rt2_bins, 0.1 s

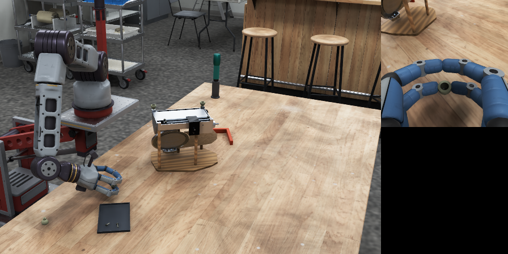R 650 -371 40, 60 68 -42, 76 -65 1, 0, tips 18 -8 131, 18 4 131, -18 16 130, -18 -16 130. Base. Camera 1390 -1491 825, -36 84 -40, 91 41 2

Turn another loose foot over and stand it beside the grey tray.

0 131 128 128 132 124 124 255 128 128 128 128 128 128 128 128 128 128 128 128 128 128 128
